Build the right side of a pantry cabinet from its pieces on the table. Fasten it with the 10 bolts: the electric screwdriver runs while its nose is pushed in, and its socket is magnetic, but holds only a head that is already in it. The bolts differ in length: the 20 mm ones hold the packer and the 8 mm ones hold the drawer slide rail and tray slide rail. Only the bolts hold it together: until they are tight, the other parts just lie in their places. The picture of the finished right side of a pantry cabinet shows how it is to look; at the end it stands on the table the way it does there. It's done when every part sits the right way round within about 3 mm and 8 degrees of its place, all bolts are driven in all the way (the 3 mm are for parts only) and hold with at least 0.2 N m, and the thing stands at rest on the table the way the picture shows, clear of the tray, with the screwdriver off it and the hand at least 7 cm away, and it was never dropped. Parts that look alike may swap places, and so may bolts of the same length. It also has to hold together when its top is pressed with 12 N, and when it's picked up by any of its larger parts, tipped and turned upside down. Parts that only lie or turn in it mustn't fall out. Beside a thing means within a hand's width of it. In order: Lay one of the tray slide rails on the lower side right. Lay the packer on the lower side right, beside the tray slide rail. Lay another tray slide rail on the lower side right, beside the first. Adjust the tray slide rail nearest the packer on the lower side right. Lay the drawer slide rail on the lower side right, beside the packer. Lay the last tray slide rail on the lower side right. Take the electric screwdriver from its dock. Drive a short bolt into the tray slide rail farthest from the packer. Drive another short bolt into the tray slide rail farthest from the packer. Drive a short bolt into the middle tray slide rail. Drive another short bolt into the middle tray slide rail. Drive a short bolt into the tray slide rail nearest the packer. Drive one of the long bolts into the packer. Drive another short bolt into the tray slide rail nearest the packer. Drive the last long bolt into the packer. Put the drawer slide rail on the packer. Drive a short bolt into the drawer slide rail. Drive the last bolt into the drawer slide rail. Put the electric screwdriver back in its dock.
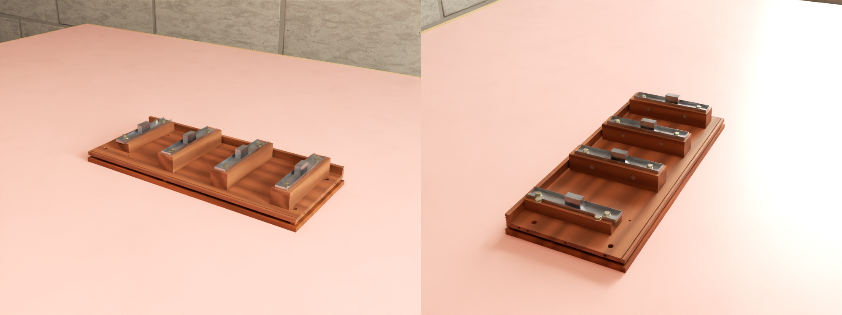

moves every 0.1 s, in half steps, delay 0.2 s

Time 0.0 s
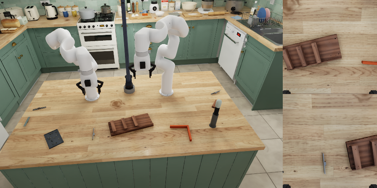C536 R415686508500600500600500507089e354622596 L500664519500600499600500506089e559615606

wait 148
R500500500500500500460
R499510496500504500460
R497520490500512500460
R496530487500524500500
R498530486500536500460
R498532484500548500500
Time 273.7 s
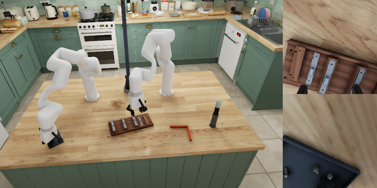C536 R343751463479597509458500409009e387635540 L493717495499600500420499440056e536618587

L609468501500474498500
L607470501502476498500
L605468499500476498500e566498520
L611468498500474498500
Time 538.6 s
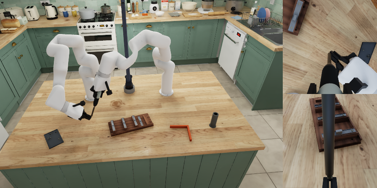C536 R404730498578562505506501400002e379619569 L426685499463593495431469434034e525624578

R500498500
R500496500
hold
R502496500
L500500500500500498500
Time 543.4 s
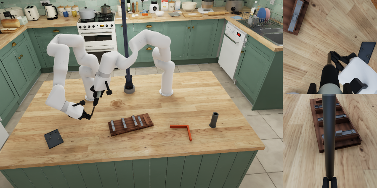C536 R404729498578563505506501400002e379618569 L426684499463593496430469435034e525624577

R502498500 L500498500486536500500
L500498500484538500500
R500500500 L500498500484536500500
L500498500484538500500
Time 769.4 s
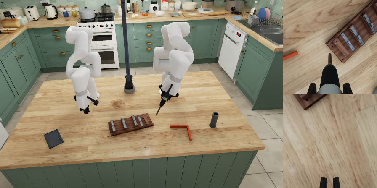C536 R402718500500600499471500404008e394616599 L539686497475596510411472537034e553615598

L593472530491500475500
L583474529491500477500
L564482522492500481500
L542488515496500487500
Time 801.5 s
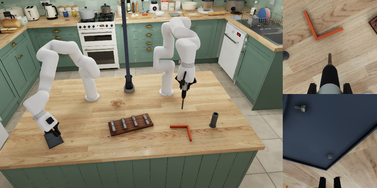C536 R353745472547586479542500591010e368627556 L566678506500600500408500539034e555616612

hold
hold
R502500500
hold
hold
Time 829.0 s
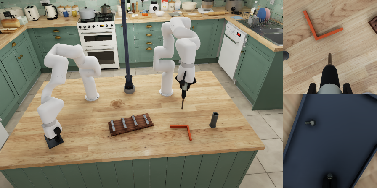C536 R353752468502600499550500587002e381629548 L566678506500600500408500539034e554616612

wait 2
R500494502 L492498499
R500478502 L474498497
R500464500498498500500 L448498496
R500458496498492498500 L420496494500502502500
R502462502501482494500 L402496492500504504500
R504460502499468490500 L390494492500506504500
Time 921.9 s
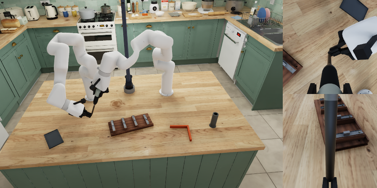C536 R404730504579562505507500400007e379618573 L425685504461592496416466543034e530622577

hold
R494500501 L502490500
R482502500 L504474500
R483502494500502500522 L514458500
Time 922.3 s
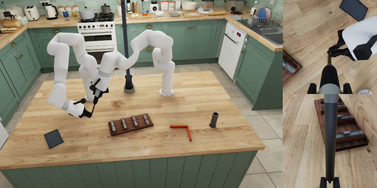C536 R404730504579562505507500400008e378617573 L425685505461592496416466543034e530622577

R506502483502502502500 L538452501500500498500
R536500472505504507500 L566460504500500496500
R562500457510508513500 L592472505501500494500
R575500445514514520500 L608484507501500492500
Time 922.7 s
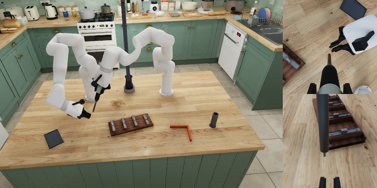C536 R403730501578562505506501400014e378618572 L430678505462592496416467543034e532621579

R588502440515518524500 L614494504501500490500
R593502437517524528500 L616500506501500490500
R592502439517526528500 L614502508501500490500
R593500437514526530500 L616502508503500490500
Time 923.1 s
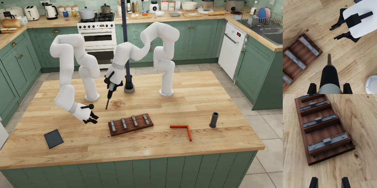C536 R421730489568574504492513401030e382619568 L454675506468595496414472544034e543616592

R591502435512526530500 L614500510503500490500
R593500435512528530500 L614500508501500490500
R594502439512530530500 L616500506501500490500
R597498446508530529500 L618502505501500492500
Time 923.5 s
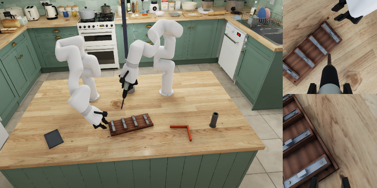C536 R440731476552585502471520406030e386622560 L478675508474596497413478543034e549615603

R595500467509530527500 L612504506501500492500
R596498490506530529500 L610502508501500490500
R591500517506532529500 L614502508501500490500
R583502543502532529500 L612502506503500490500
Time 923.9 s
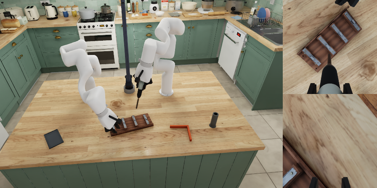C536 R460731469534594500448519417030e395627552 L502676509480598497411483543034e553616612

R572506565502532529500 L612504506501500490500
R572504586501530528500 L612502506501500490500
R561502592500532528500 L612500508501500492500
R555500592499532528500 L612498506501500492500
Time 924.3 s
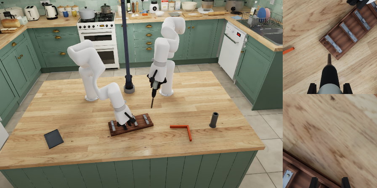C536 R476731481515599497428509431030e406627556 L525677511486599498410489543034e555617618

R557500596497532528500 L614498506501500490500
R560496598495532528500 L612498504501498490500
R557496596495532528500 L610504506501500490500
R559500594495530526500 L610504506501500490500
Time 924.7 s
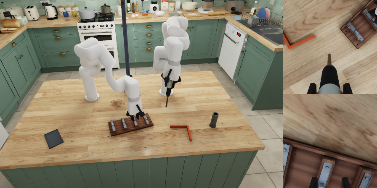C536 R488732500495600495414493449030e414626563 L548677512493600499410494543034e555617620

R563514596493526521500 L610504510501500490500
R554528585494522517500 L596500508501500492500
R538544563496516514500 L574498505
R522548535497510508500 L544498501500500496500
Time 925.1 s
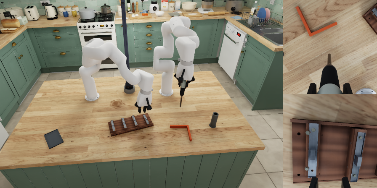C536 R500734519480598493408478467030e424630566 L570678514499600500410499543034e555617620

R508548517 L520498500
R503534506
R500518500500500500500
hold
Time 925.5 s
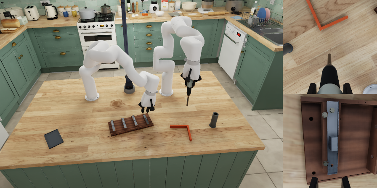C536 R502743524476597493408475471030e430635565 L576678514500600500410500543034e555617619

hold
L500498500
hold
hold
hold
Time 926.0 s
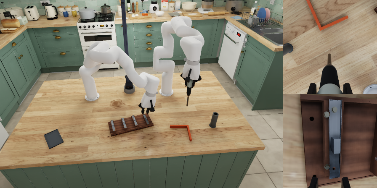C536 R502744524475597493408474471030e430635565 L576678514500600500410500543034e555617619

hold
hold
hold
hold
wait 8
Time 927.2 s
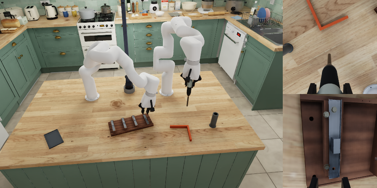C536 R502744524475597493408474471030e430635565 L576678514500600500410500543034e555617619

hold
hold
hold
hold
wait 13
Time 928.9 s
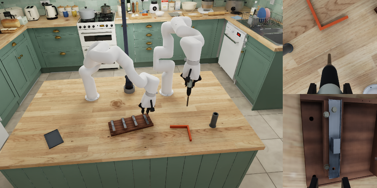C536 R502744524475597493408474471030e430635565 L576678514500600500410500543034e555617619

hold
hold
hold
hold
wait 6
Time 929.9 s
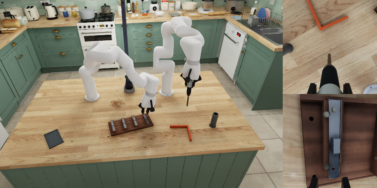C536 R502744524475597493408474471030e430635565 L576678514500600500410500543034e555617619

hold
hold
hold
hold
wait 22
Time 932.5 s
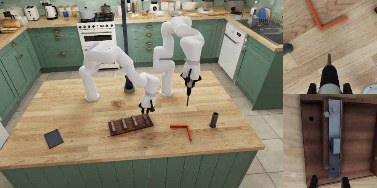C536 R502744524475597493408474471030e430635565 L576678514500600500410500543034e555617619

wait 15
R500488498 L498486500
R498472498 L494470499
R492454497 L474462499
R478448497 L449468502
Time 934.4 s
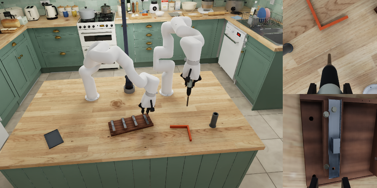C536 R502742524475597493408474471030e429634566 L576677514500600500410500543034e555617619

R450452494502500498500 L423484504500500500500
R427460489503500494500 L406498506e506506517
R405468486503500492500 L394512507500500502500
R401476490503500492500 L395518505
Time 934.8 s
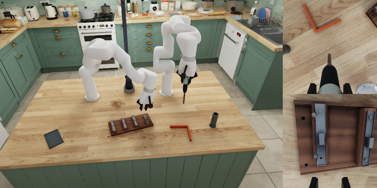C536 R495733523477597493407476471030e420627569 L564672515500600500409500542034e555618622

R395484489503500494500 L395518505498500502500
R397488487503500494500 L399518505
R395488489503500492500 L399518505498500502500
R395486485503502492500 L396524507
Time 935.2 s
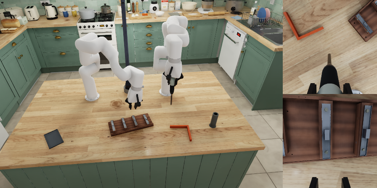C536 R475728520482598494406481470030e404619577 L542676516500600499410500543034e555618623

R393486487503502492500 L394524507
R396488491503500492500 L399522505498500502500
R399486489503500492500 L401526506
R397486487503500494500 L403534504
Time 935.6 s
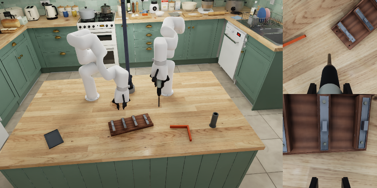C536 R453725518487599496405487471030e391615587 L521681517499600498410500543034e554617620

R393486487503500494500 L417550506
R396486491503500492500 L443558503500500502500
R395484489503500492500 L471554502
R395484489503500494500e459510541 L490546503
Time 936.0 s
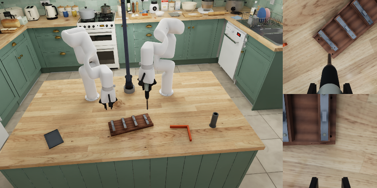C536 R432722515493600497405492470030e381615597 L503689518499600498410500543034e552616615

R403486490503500494500 L500522500498500502500
R406488492503502494500
R428490493502500496500
R452492494500500498500
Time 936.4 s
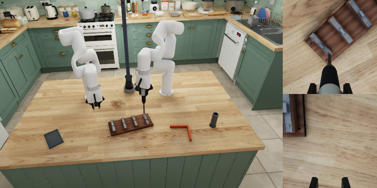C536 R413720513498600499405497470030e375617604 L500697519498600498410499543034e551616614

R476494495
hold
hold
hold
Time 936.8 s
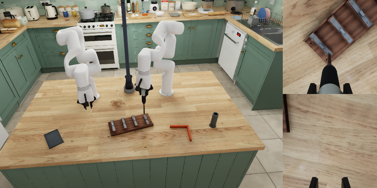C536 R402718512500600499405500470030e372618608 L500697519497600497410499543034e552616614

hold
hold
hold
hold
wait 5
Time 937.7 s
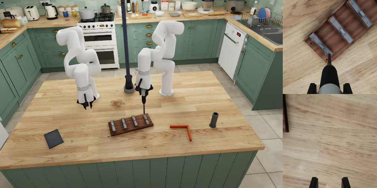C536 R402718512500600499405499470030e372618608 L500697519497600497410499543034e552616614

hold
hold
hold
hold
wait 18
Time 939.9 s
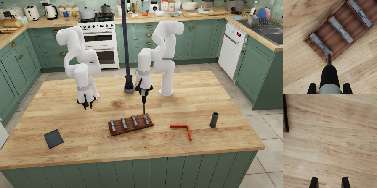C536 R402718512500600499405499470030e372618608 L500697519497600497410499543034e552616614

hold
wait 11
L500502500
L500508500
L502512500
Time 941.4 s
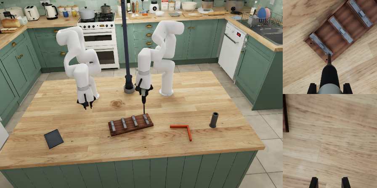C536 R402718512500600499405499470030e372618608 L500697519497600497410499543034e552616614

L502512500
L502510498
L500512500
L500510500
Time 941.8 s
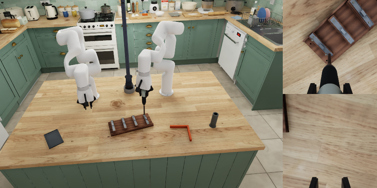C536 R402718512500600499405499470030e372618608 L500700519497600497410499543034e551616613

L500508500
L500504500
L500502500
L500502500
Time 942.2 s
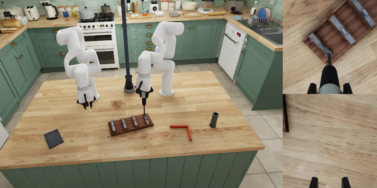C536 R402718512500600499405499470030e372618608 L500702519497600497410499543034e551616613

hold
L500502500
hold
hold
L500498500
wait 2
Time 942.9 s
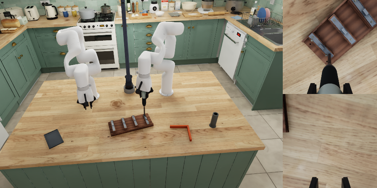C536 R402718512500600499405499470030e372618608 L500702519498600498410499543034e551616613

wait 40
L500500500
hold
L502500502
hold
hold
hold
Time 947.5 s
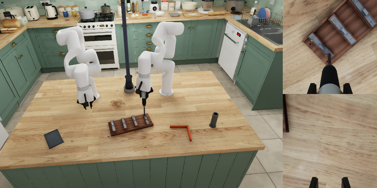C536 R402718512500600499405499470030e372618608 L501702519497600497410499543034e551616613

L500500500
L500500498
hold
hold
hold
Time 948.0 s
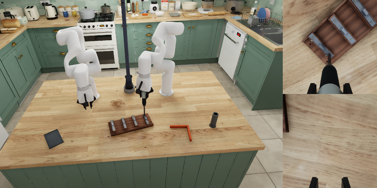C536 R402718512500600499405499470030e372618608 L501702519497600498410499543034e551616613

hold
hold
hold
hold
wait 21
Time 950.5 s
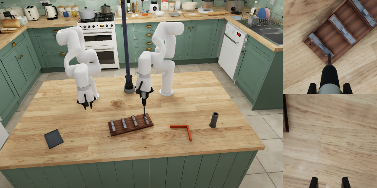C536 R402718512500600499405499470030e372618608 L501702519497600498410498543034e551616613

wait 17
L500504500
L500506500
L500508500
hold
L500508502
hold
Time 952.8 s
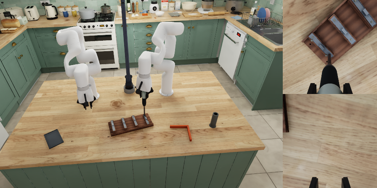C536 R402718512500600499405499470030e372618608 L501703519497600498410499543034e551616612

hold
L502506500
hold
L502508500
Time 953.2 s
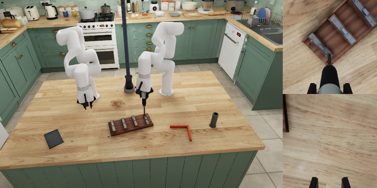C536 R402718512500600499405499470030e372618608 L501703519497600498410499543034e551616612

hold
hold
L500510502
hold
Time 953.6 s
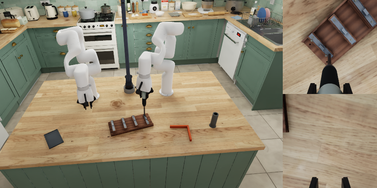C536 R402718512500600499405499470030e372618608 L501703518497600498410498543034e551616612

hold
hold
hold
L502510502
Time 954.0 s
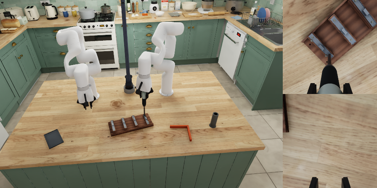C536 R402718512500600499405499470030e372618608 L500703519497600497410499543034e551616612

hold
hold
hold
L502510502
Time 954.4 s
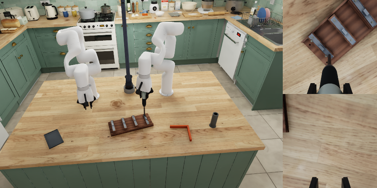C536 R402718512500600499405499470030e372618608 L501703518497600497410499543034e551616612

hold
L502510502
L502510502
L502510502
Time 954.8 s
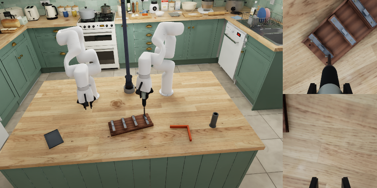C536 R402718512500600499405499470030e372618608 L500703518497600497410499543034e551616612

L502510502
hold
hold
L502510502
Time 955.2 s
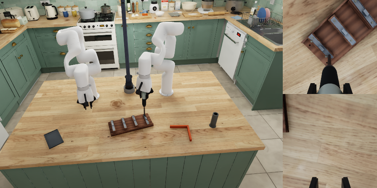C536 R402718512500600499405499470030e372618608 L500704518497600497410498543034e551616612

hold
hold
hold
L501512504
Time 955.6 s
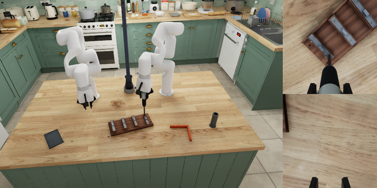C536 R402718512500600499405499470030e372618608 L500704518497600497410498543034e551616612

hold
hold
hold
hold
